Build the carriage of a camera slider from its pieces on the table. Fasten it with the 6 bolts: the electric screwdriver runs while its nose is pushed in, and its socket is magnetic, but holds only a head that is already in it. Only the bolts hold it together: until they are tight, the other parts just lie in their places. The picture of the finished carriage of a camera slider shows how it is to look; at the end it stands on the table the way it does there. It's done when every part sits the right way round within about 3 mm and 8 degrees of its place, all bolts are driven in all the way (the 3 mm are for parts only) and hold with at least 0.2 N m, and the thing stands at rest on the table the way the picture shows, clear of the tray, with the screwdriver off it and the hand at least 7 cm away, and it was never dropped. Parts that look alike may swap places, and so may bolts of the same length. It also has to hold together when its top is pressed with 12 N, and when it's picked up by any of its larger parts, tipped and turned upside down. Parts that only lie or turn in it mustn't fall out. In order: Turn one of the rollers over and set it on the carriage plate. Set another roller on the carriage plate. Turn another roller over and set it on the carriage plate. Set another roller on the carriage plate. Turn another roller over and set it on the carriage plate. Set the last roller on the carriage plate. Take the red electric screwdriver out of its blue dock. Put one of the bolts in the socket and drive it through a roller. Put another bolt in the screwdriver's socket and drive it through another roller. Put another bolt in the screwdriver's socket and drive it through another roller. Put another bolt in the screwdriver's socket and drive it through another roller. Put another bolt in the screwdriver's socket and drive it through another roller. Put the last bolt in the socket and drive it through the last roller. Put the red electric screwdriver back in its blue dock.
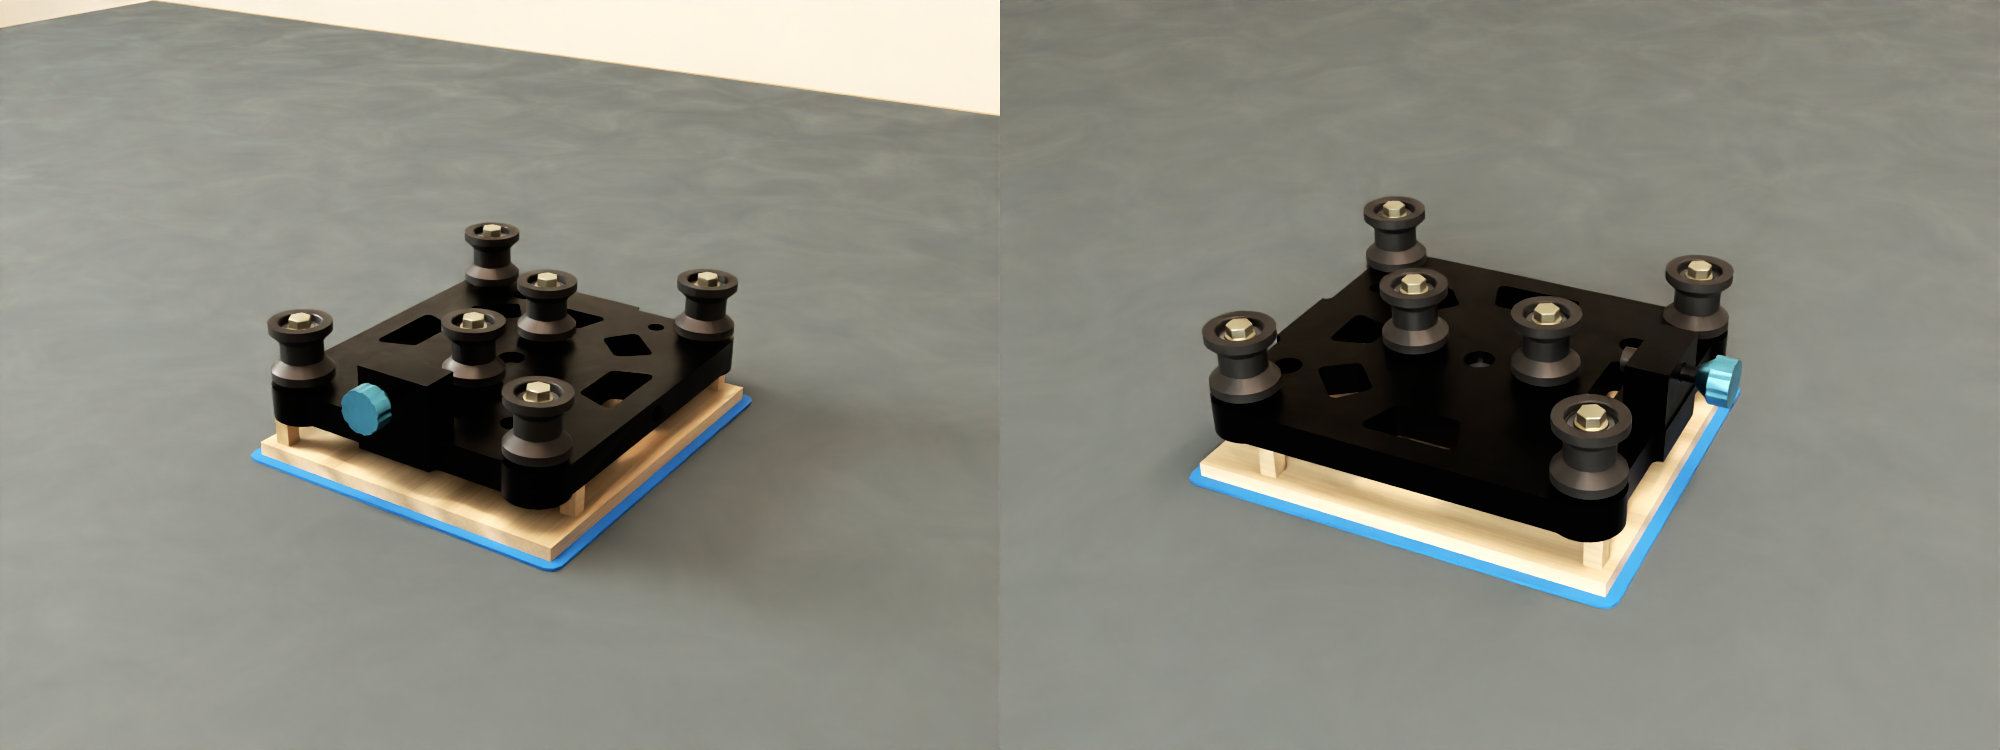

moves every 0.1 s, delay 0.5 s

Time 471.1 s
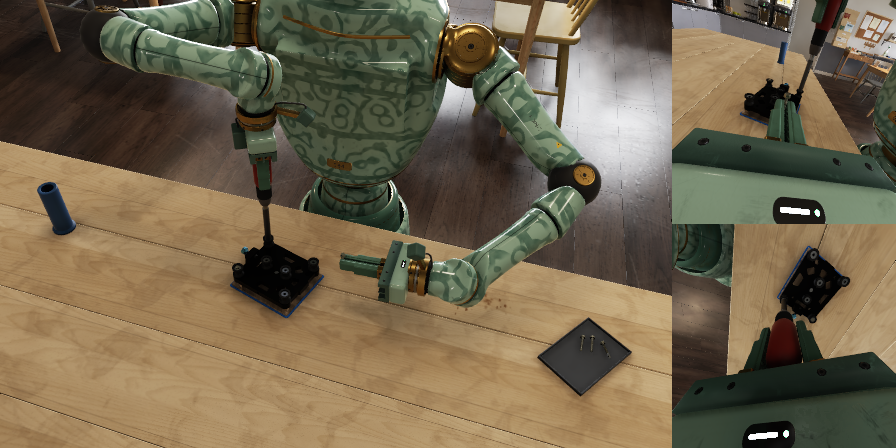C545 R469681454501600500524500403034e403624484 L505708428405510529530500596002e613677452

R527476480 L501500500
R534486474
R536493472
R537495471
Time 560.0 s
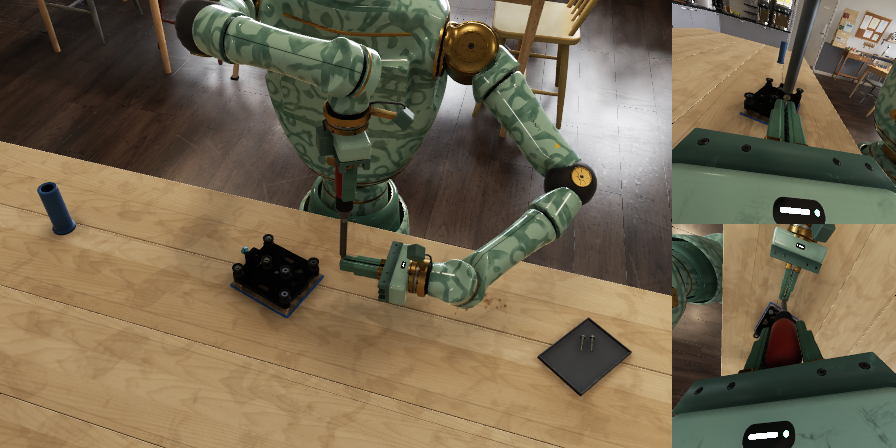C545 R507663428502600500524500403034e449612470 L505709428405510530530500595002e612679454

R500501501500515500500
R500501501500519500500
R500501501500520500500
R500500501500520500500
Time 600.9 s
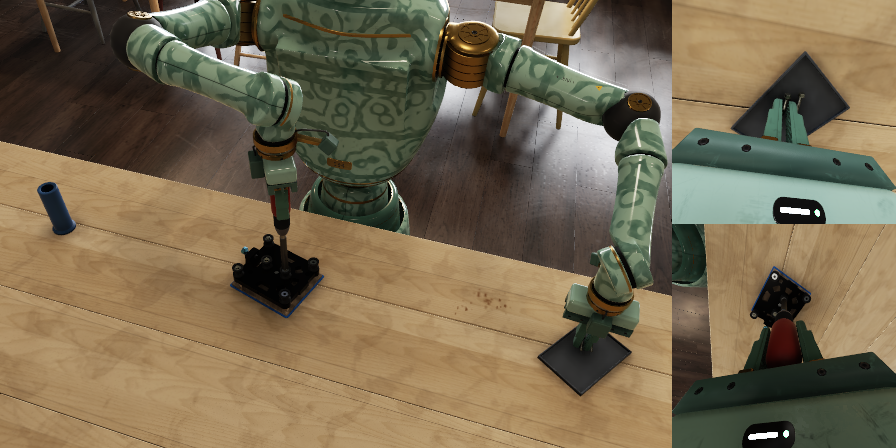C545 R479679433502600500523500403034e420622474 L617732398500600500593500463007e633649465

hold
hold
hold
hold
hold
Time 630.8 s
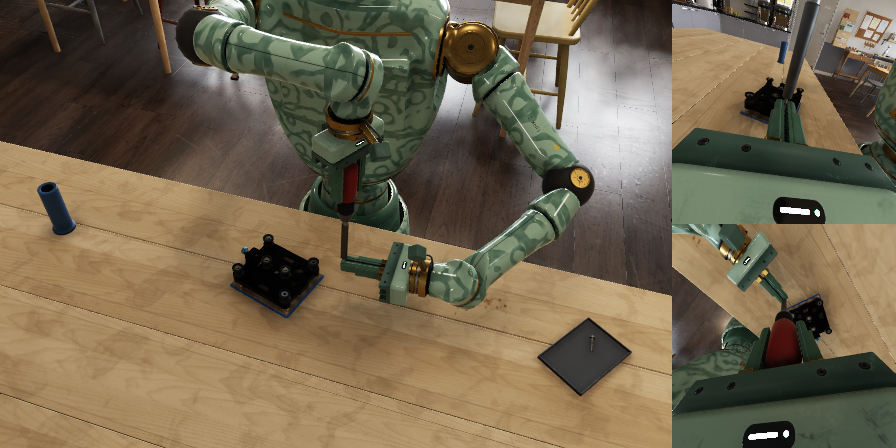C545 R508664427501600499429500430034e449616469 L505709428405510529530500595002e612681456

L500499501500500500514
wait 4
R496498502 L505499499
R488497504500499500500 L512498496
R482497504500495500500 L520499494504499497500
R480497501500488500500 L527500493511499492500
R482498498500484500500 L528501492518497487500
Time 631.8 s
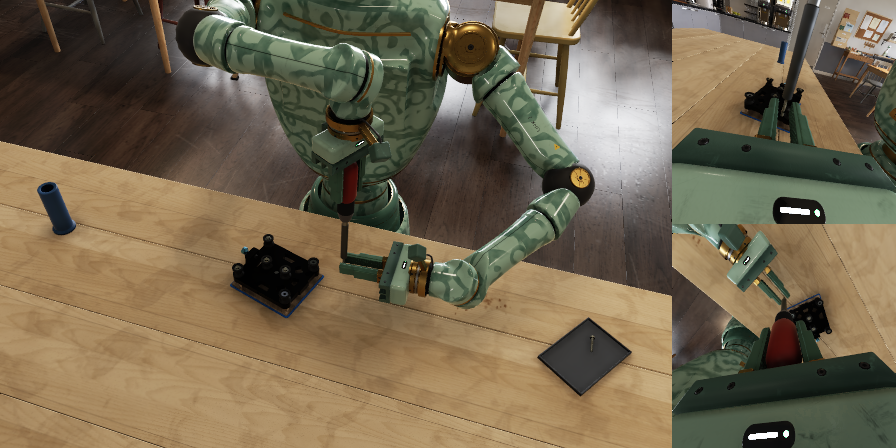C545 R508665427501600499429500430034e449616469 L505709428405510529530500595016e612681456

R485499495500482500500 L527503493523496483500
R486500494500482500500 L525503494526494481500
R486500494500482500500 L525503494527493480503
R486500495500482500500 L526503494527492480500
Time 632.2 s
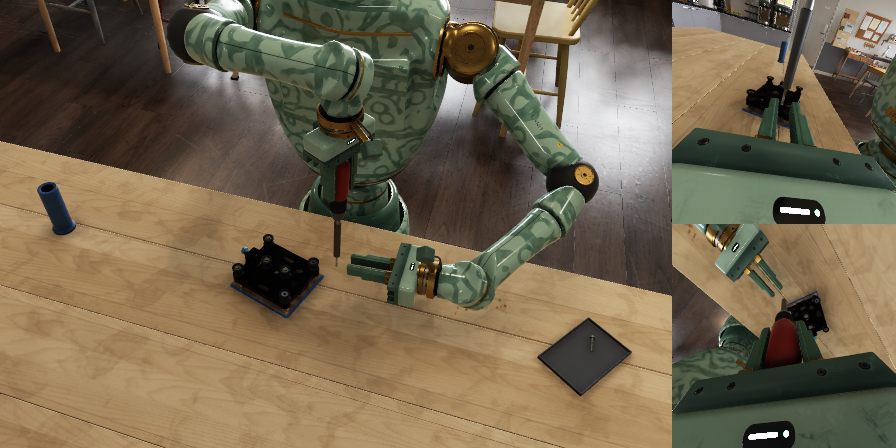C545 R504664428501600499431500428034e444615469 L510708427405511529529497596016e615679456

R487500494500482500500 L526503494526490481496
R487500494500483500500 L526503494526489481500
R487499495500483500500 L526503494526488481500
R486499495500482500500 L526503493525487481500
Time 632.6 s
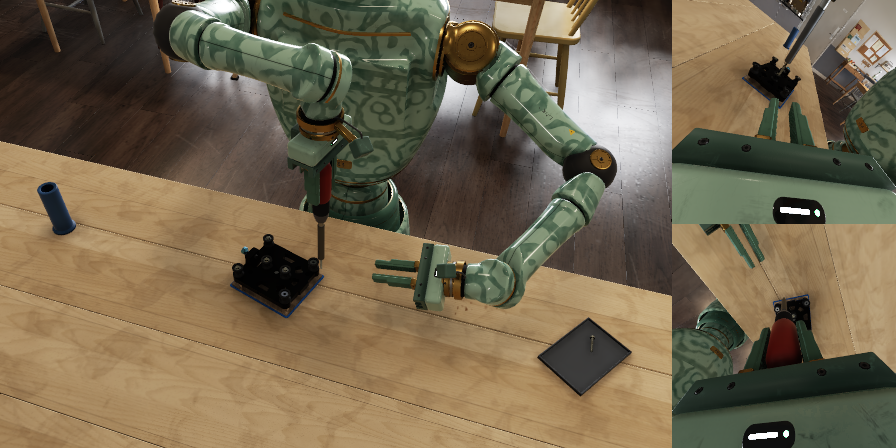C545 R497664426501600500451500413034e439615470 L522710424407523529519461590016e621671457

R486500495500482500500 L525502494524486481500
R486500495500482500500 L525502494524485481500
R486500495499482500500 L525503494524484481503
R487503495499484500500 L525503493523483481500
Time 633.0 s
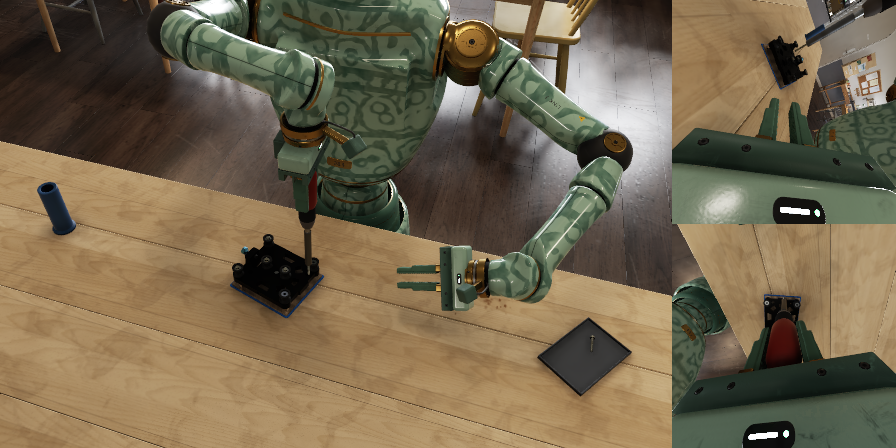C545 R491665423501600500476500403034e437615471 L533711422411537528491427568015e625663459

R489509496500486500500 L525502493522481482497
R493512498500491500500 L526503494521480482500
R498512499500496500500 L526503495521480482500
R500508501 L526503495520479482500
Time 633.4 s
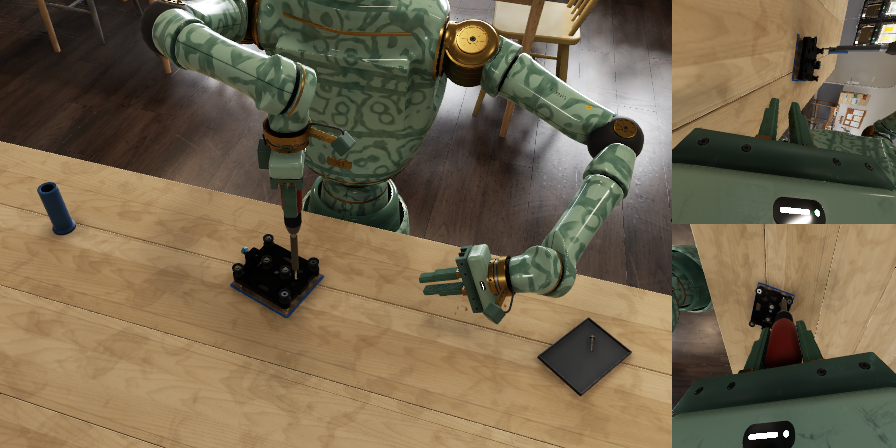C545 R485666421502600501502501400034e434614472 L544711420418550526459415533015e628658460

L526503495519478483500
R500499501 L526503494518477483500
L526503495518476483500
L525503494517475484500
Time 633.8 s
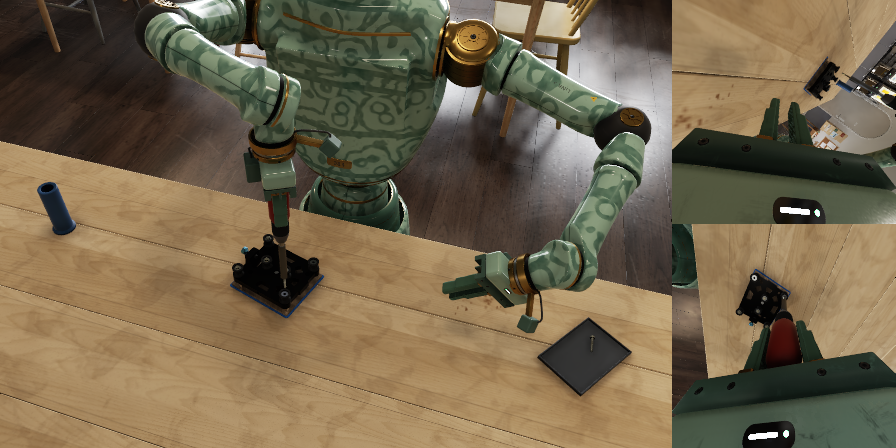C545 R480669419502600500522500403034e431616472 L555712417426562523434425490014e631654462

L525503494515474484503
L526503493514473484500
L526503494514473485496
L525503494513472485500
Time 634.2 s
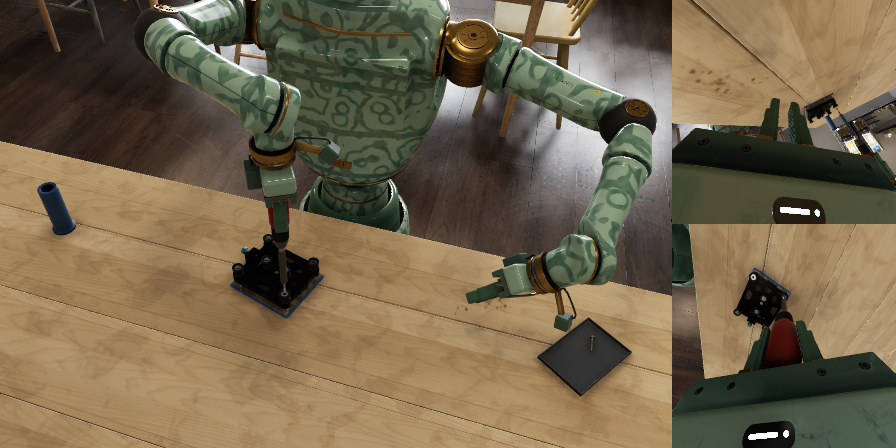C545 R480672419502600501523500403034e431617471 L565714414435573521429452449014e632651464

L525502493512472485500
L527501493511471485500
L528501493510471486500
L528502493508470486500
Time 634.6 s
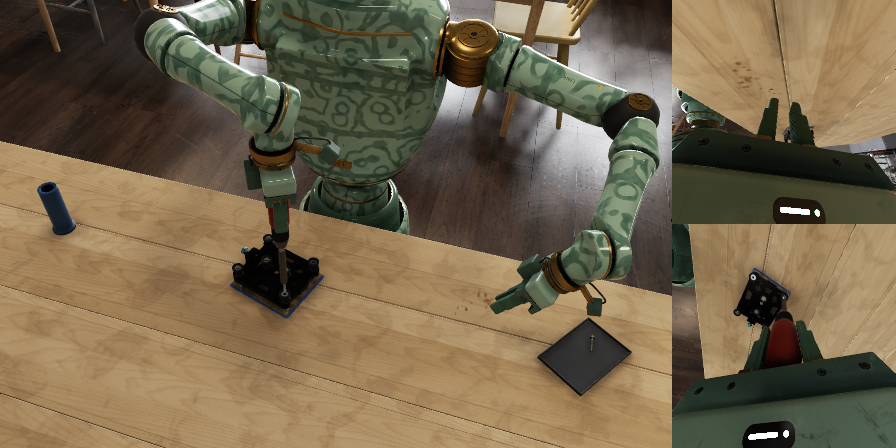C545 R480672419502600501523500403034e431618471 L576715411446583516448483416017e634649466

L526502494507469486500
L525501494506469487500
L526501494505469488500
L526502494504468488500
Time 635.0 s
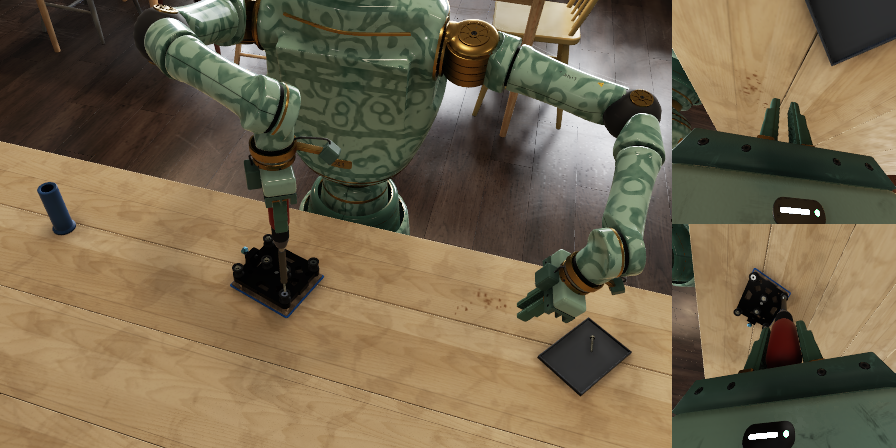C545 R480672419502600501523500403034e431618471 L587717407459590513486508401013e634648467

L526503494503468488503
L526502494502468488500
L526501494500468489495
L525504494499470490500e500497499
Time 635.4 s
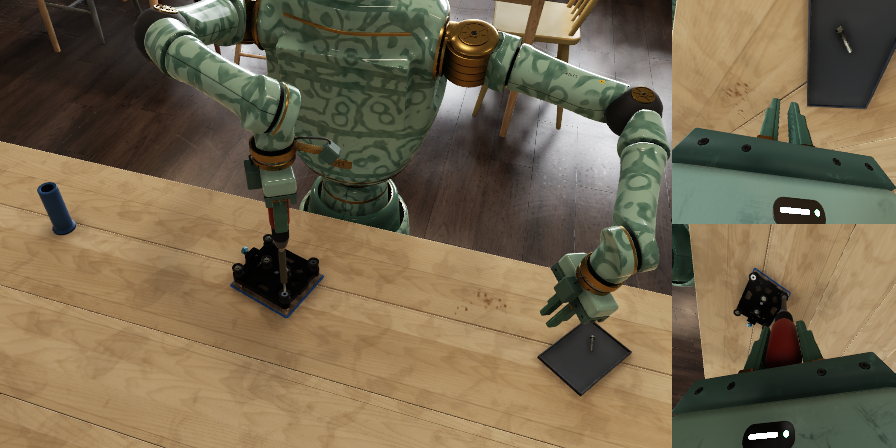C545 R480672419502600501523500403034e431618471 L599718403473596508533517407013e635648468

L522509495499473491500
L515511496499482494500
L508513498499492497500
L502509499499498499500
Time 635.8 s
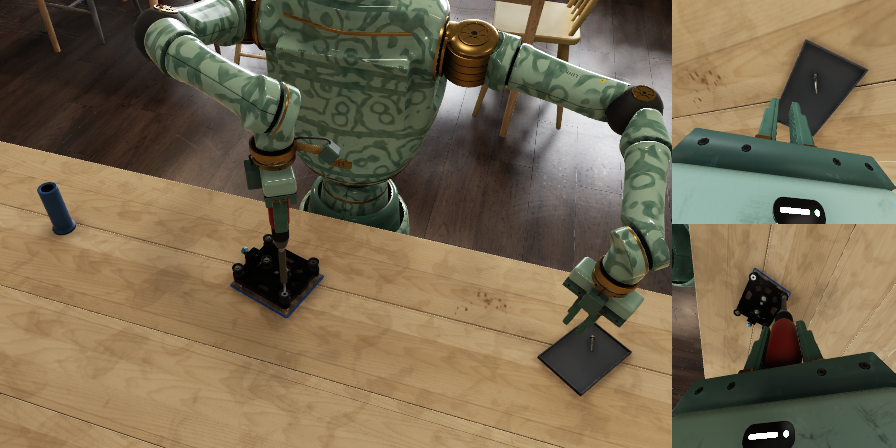C545 R480672419502600501523500403034e431618471 L611720400487599503574512434016e635647468

L500503501
L500500501500500500500
hold
hold
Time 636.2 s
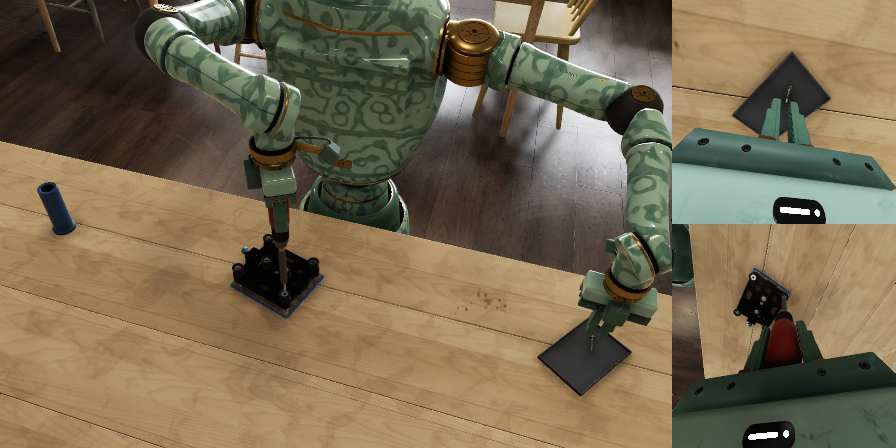C545 R480672419502600500523500403034e431617471 L621723397499600500594501466011e635647468

hold
hold
hold
hold
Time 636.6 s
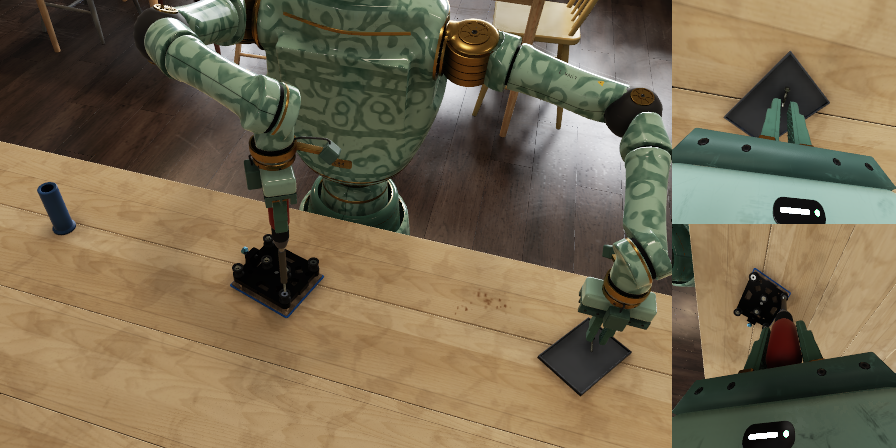C545 R480672419502600501523500403034e431617471 L622726397500600499595500468011e635648467

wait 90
R500500500
R499502500
R499503500
R499502501
R500501501
R501501501
R501501501
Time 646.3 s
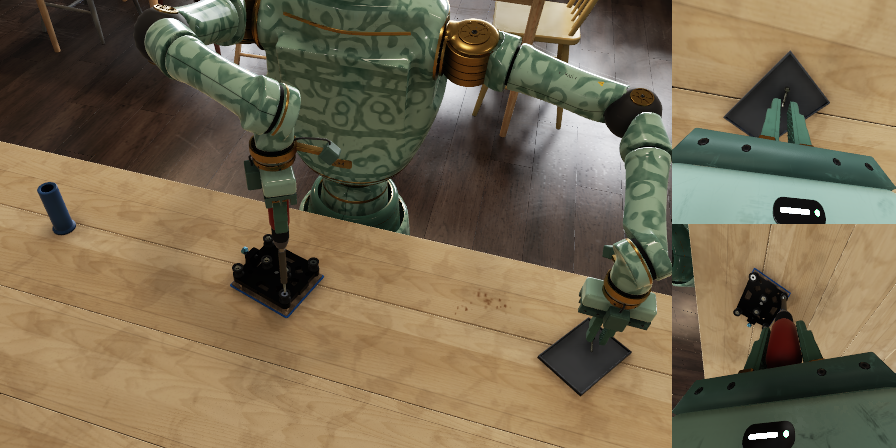C545 R480672419502600500523500403034e431618471 L622726397500600500595500468011e635648467

R500501501
R499502501
R499503501
R499504501
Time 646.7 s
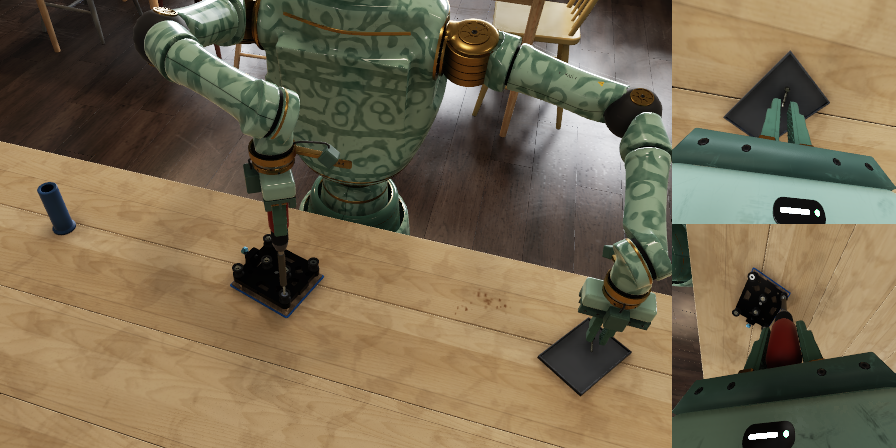C545 R480674418502600500523500403034e431618471 L622726397500600500595500468011e635648467

R500505500
R500505501
R500505501
R499504501
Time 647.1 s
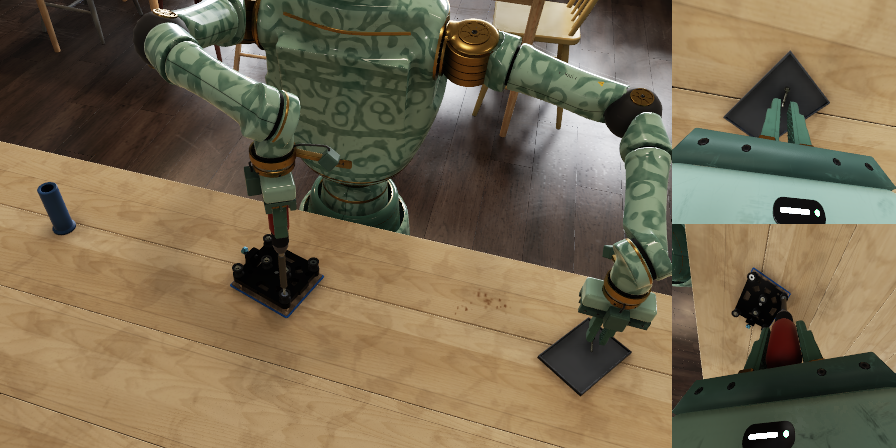C545 R480675419502600501523500403034e430619471 L622726397500600500595500468011e635648467

R500502501
R500501501
R500501501
hold
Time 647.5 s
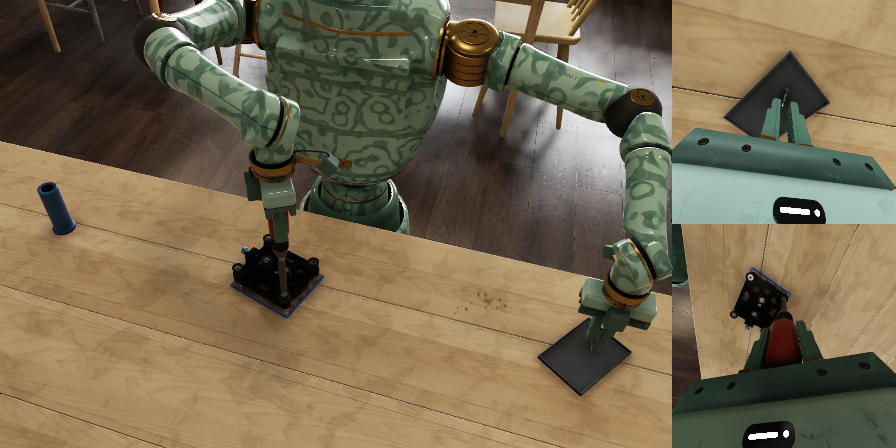C545 R480678418502600500523500403034e430621471 L622726397500600500595500468011e635648467

R500499501
hold
hold
hold
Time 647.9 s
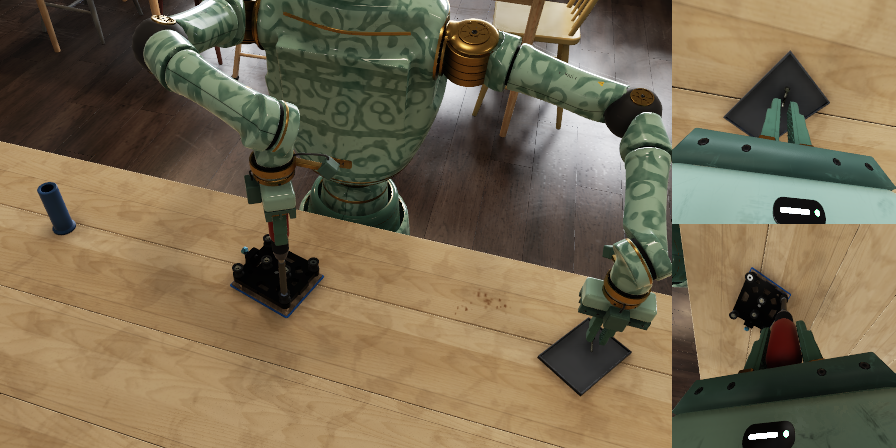C545 R480679419502600500523500403034e430622470 L622726397500600499595500468011e635648467

hold
hold
hold
hold
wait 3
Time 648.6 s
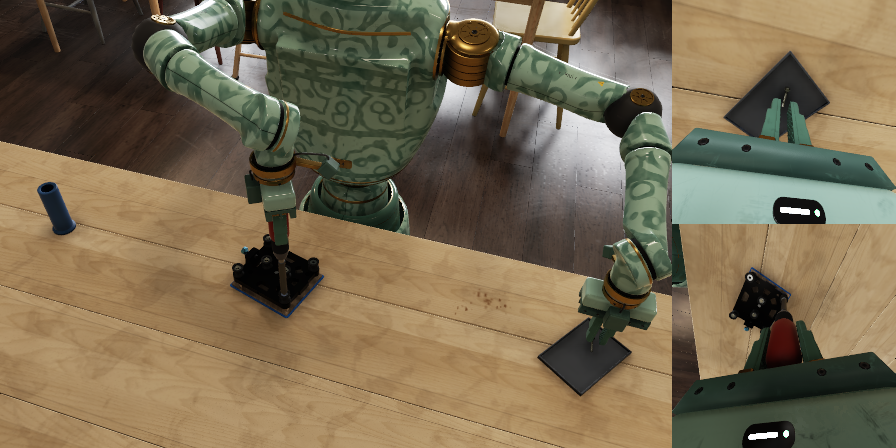C545 R480679419502600500523500403034e429622470 L622726397500600500595500468011e635648467

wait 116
L500502500
L501507500
L501510501
L500510501
L500509501
L500507501
L499504501
L499501500
hold
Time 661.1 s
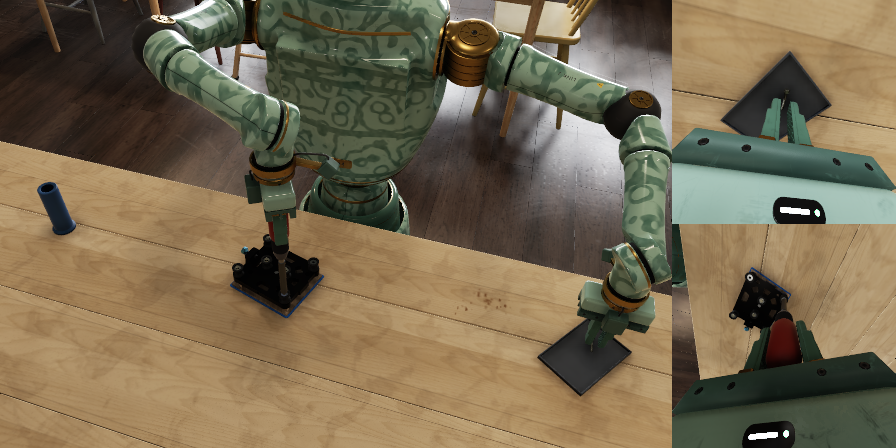C545 R480679419502600500523500403034e429622470 L622729397500600500595500468011e634649466

hold
L500500501500500500489
hold
hold
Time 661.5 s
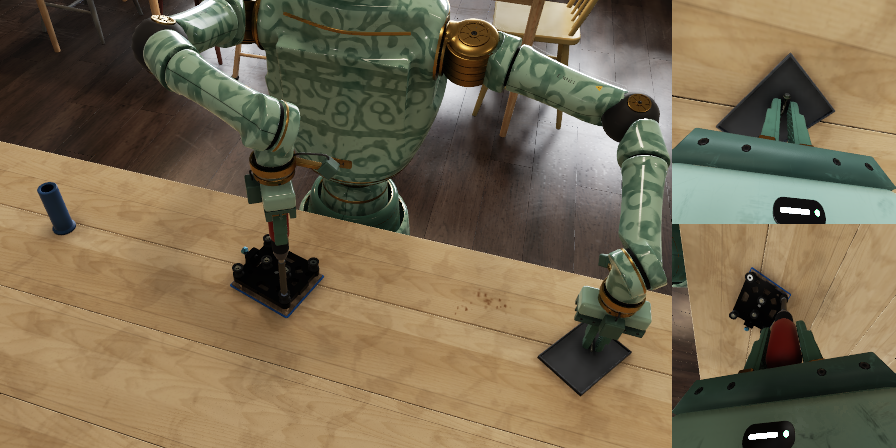C545 R480679419502600500523500403034e429622470 L622732397500600500595500468011e634650466

hold
hold
hold
hold
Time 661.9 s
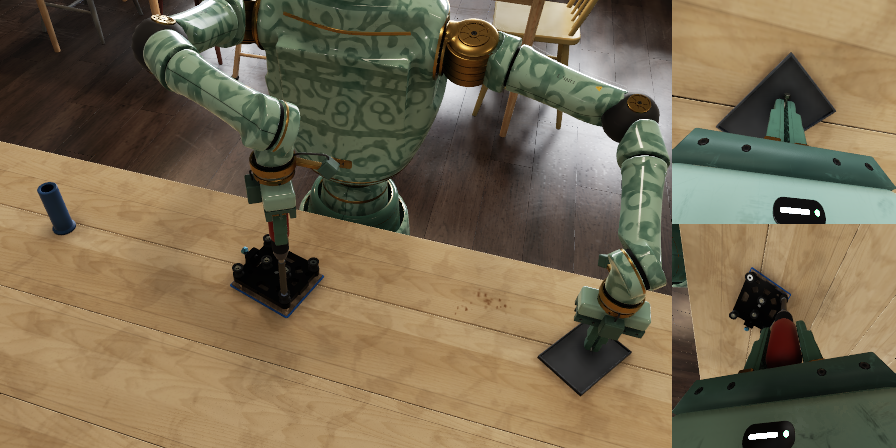C545 R480679419502600500523500403034e429622470 L622732397500600500595500468003e634650466

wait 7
L500499500
R500500500 L500493500
R500501500 L500484500
R500503501 L496476501500505502500
R499504501 L491472503501511503500
R499504501 L482478504501520506500
L475488506501528509500
L472496507501531510500
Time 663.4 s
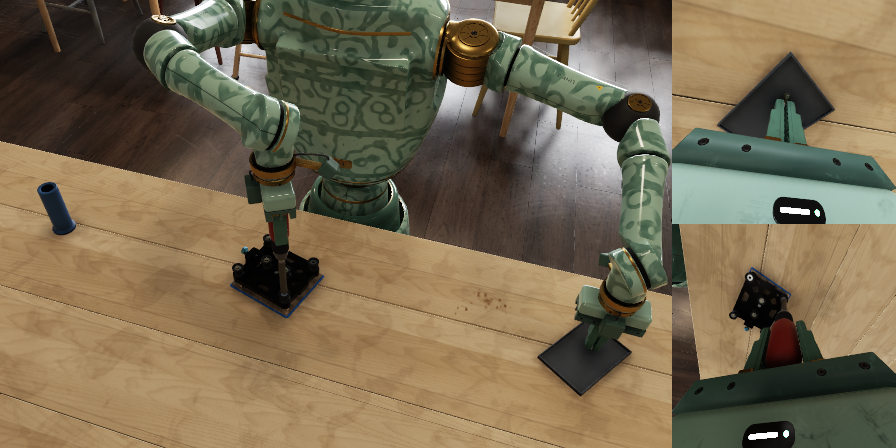C545 R480679418502600501523500403034e430622470 L622730397500600500595500468002e634649466

R500503501 L471498507500532511500
L471497507498532512500
R500503500 L471496507497532512500
L471497508496531512500
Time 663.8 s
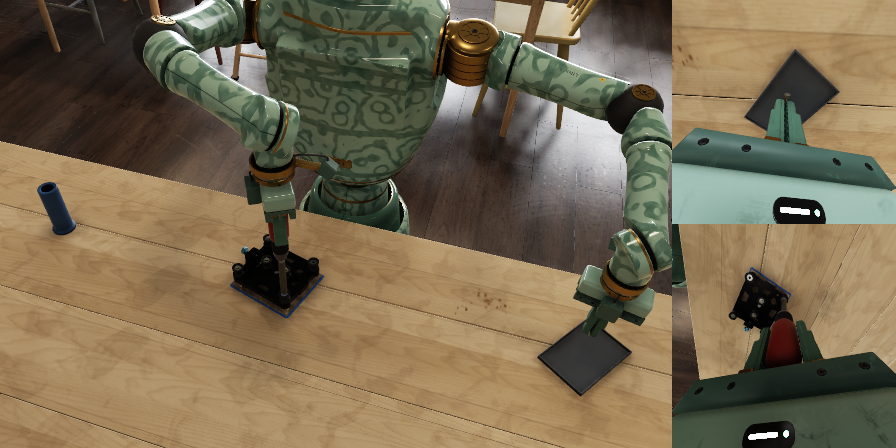C545 R480680419502600500523500403034e429622470 L616721398493600501585506448002e635647468

L471498509495531513500
L472498509493531514500
R499503501 L473498508492530514500
L473497508491530514500
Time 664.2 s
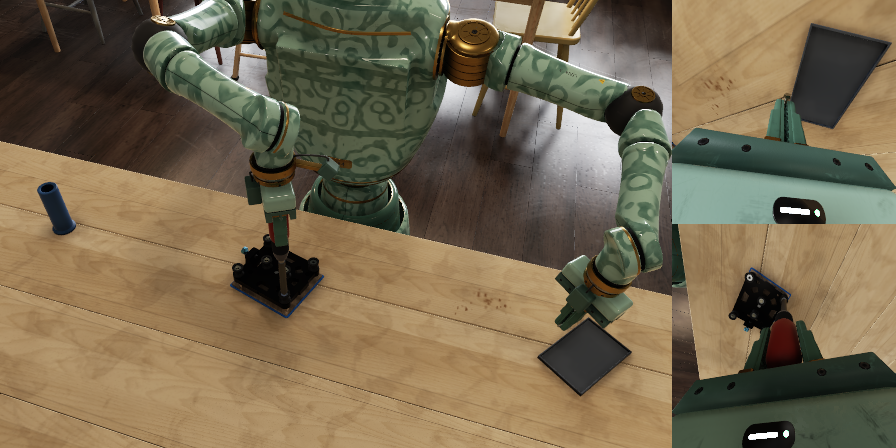C545 R480680419502600500523500403034e429622470 L603719402479598506551516415002e635647467

L472496508490529514500
R500503500 L471496508489529514500
L471497508488528515500
R500504501 L471498508487528515500e497501496
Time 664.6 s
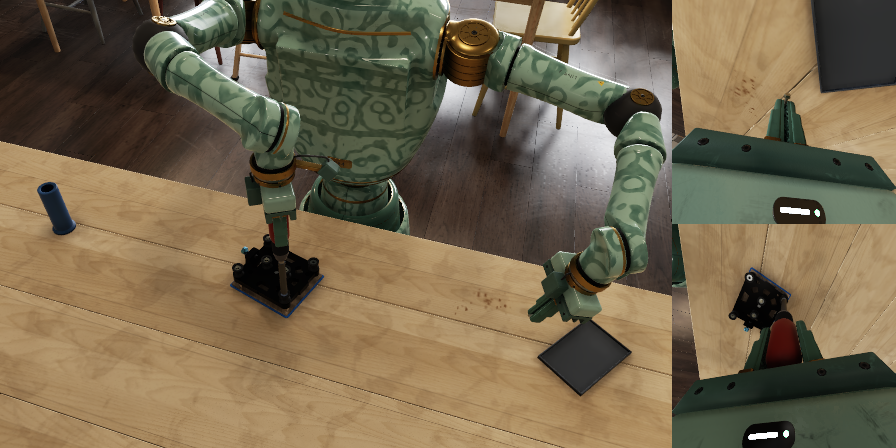C545 R480680419502600500523500403034e430622470 L590718406464593511504513401002e634648467

L472497508486527515500
L472496507485526516500
L472497508484525517500
L472496508483524517500
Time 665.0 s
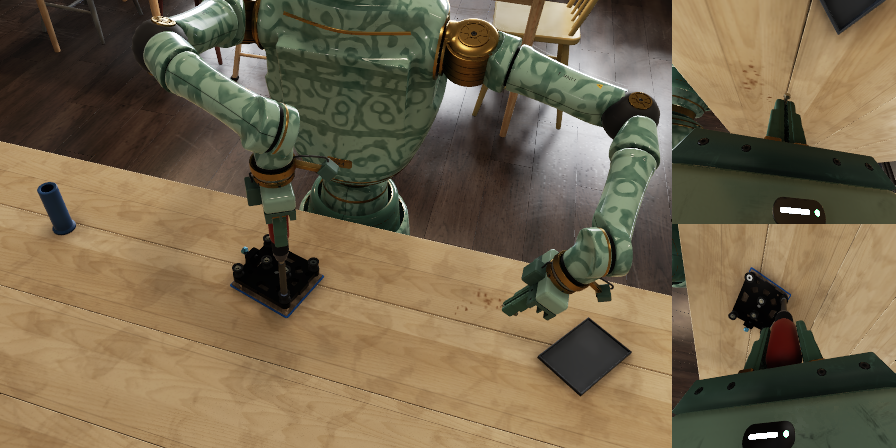C545 R480680419502600500523500403034e429622470 L578716410452586515461494408002e634649466

R500503501 L472495508483524516500
L472496507482523516500
L472497507481522517500
R500503500 L473497508480521518500
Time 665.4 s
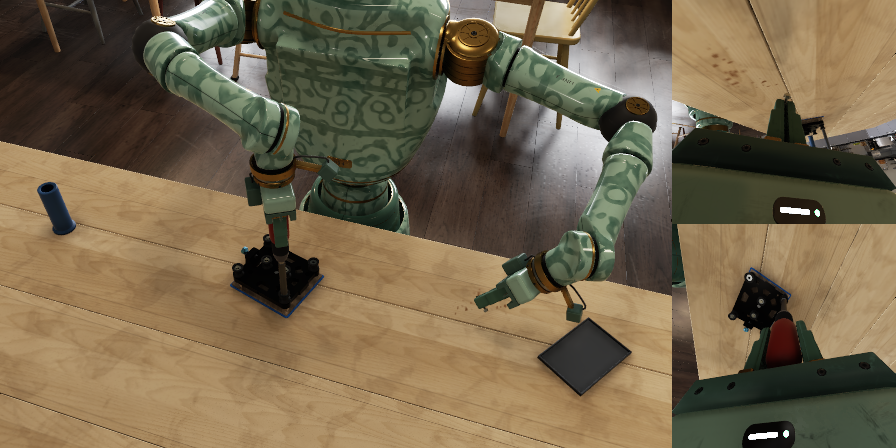C545 R480681419502600500523500403034e429622470 L566715414440578519433465434002e632650464

R500504501 L473496508479521518500
L473496507478519518500
L473496507477518519500
L473495507477517519500
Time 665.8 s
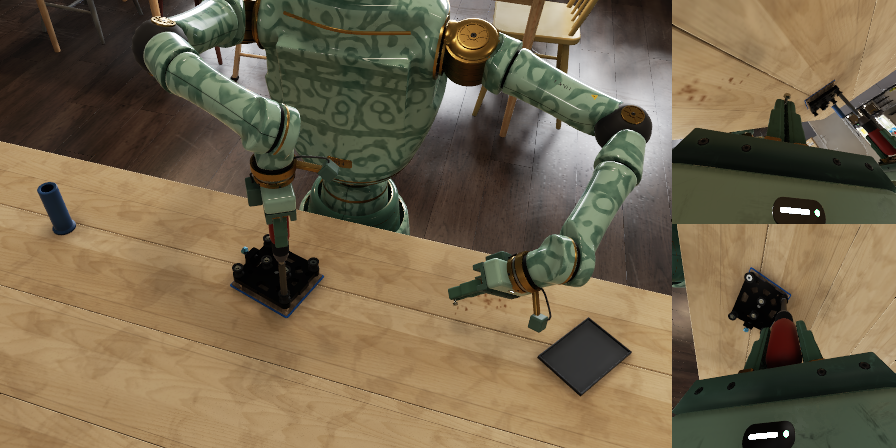C545 R480681419502600500523500403034e429622470 L554714417430568523429435473002e630653462

L473495507477516519500e493510495
R499503500 L472496507476515519500
L472496507475514519500
L472495508475513519500
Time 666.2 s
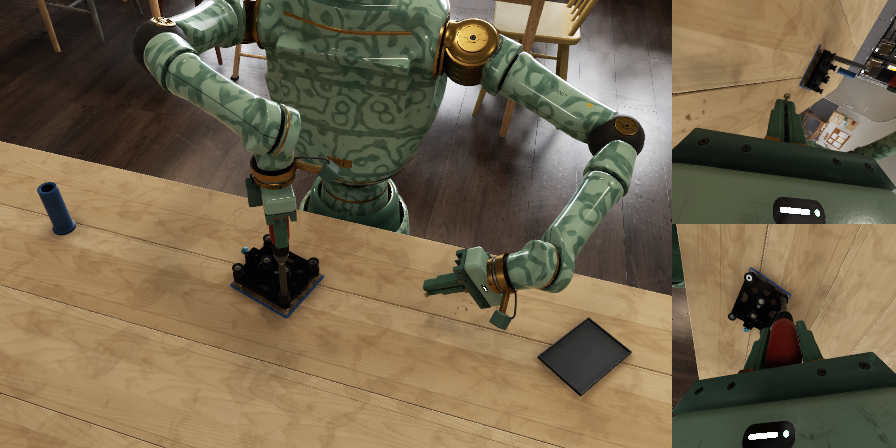C545 R480681419502600500523500403034e429623470 L543713420421556526447417516002e628657460

R500503501 L473495508474512519500
L474495507474510519500
L474496507474509520500
L474496507473508520500
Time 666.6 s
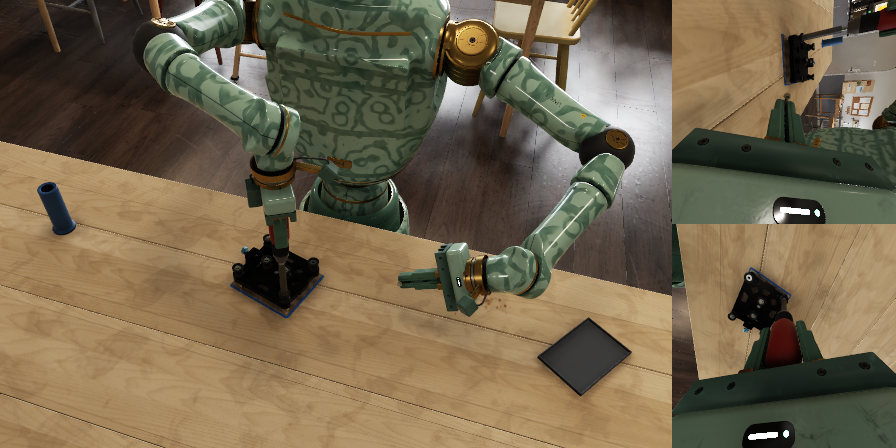C545 R480681419502600500523500403034e429623470 L532712423414543528478420555002e625662458

L474496508473507519500
L476496507475505518500
L479497505479504516500
L485498503485502512500
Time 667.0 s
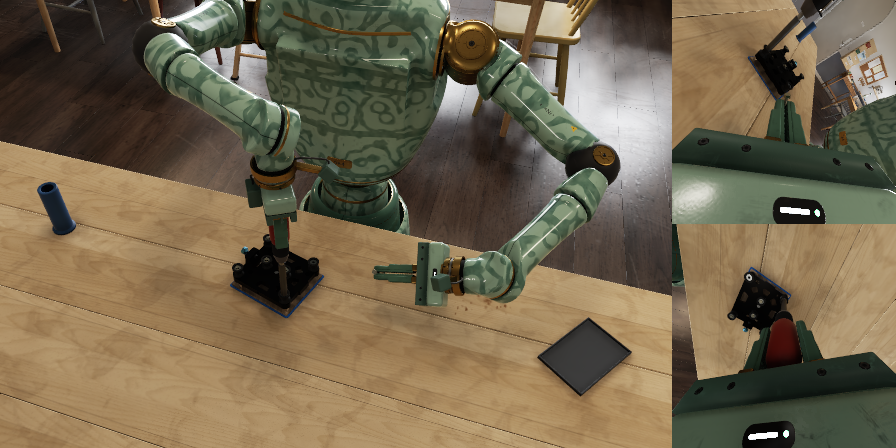C545 R480681419502600500524500403034e429623470 L520710425409529529509445583002e621670457

L491499502490501507500
L496499502495500503500
hold
hold
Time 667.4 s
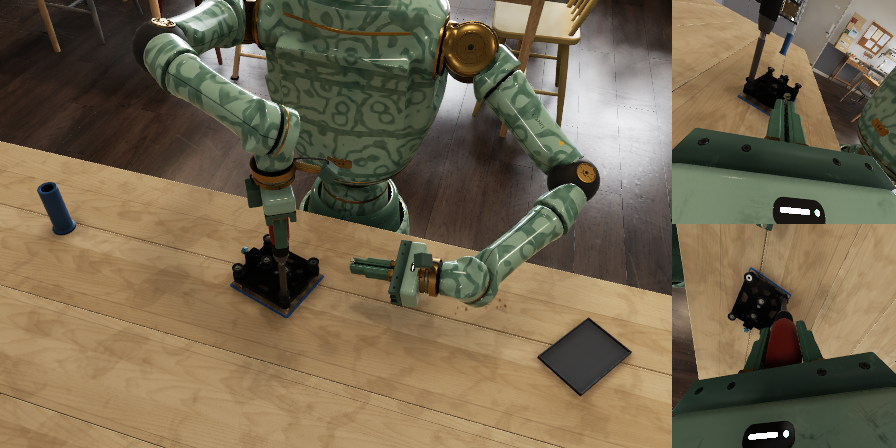C545 R480681419502600500523500403034e429623470 L509709427406515529527485595002e615679457

L500500500
hold
hold
hold
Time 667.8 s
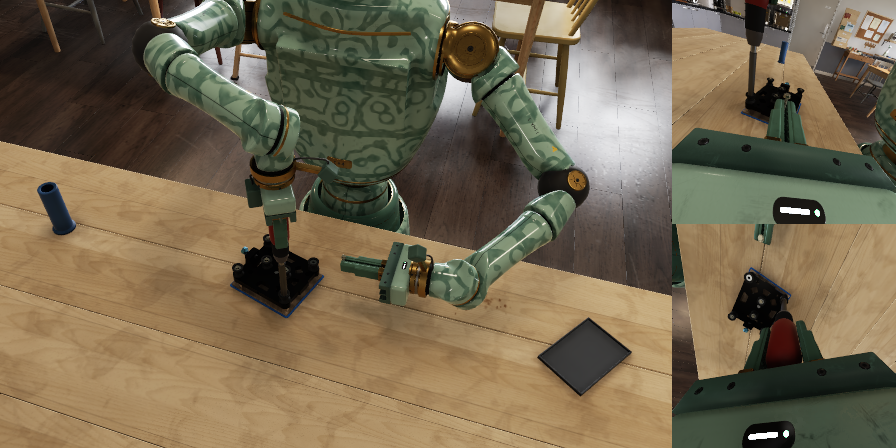C545 R480681419502600500523500403034e429623470 L505709428405510529529500596002e611684457

R499499500
R499495500
R500489501
R500482501
R501471502
R504465503
R514464506
R526468509
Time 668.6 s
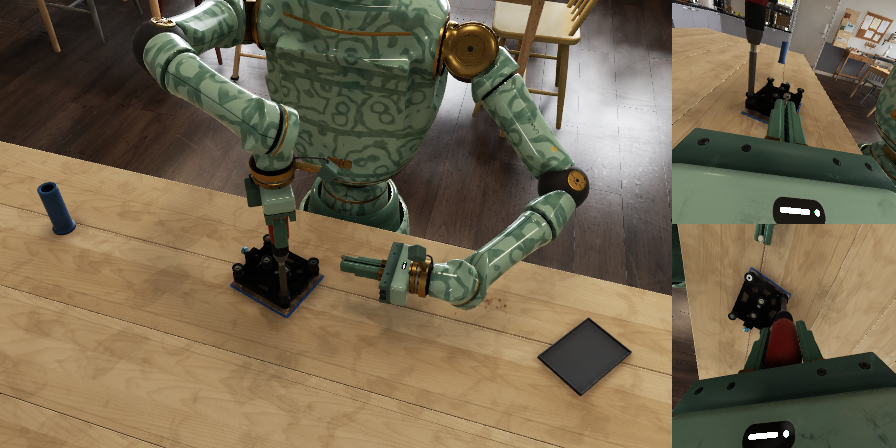C545 R480681419502600501523500403034e429623470 L505709428405510529529500596002e611684457

R536477512
R541486513
R538494513
R533497511
